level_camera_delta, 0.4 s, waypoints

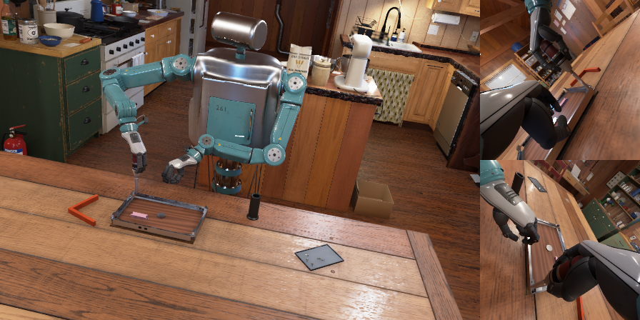R -301 763 1400, -5 100 2, 57 5 -82, 25, tips 15 25 124, 25 65 125, 6 65 124. L -180 836 1424, -27 91 -32, 59 42 69, 3, tips 18 -34 106, 18 -60 108, 7 -44 74. Base. Camera 911, 5 44 90, 99 -12 0

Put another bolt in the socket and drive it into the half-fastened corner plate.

R523508467533500522485t504534487i498488496m500487494 L500500500500500500499t500500500i500501500m500500500
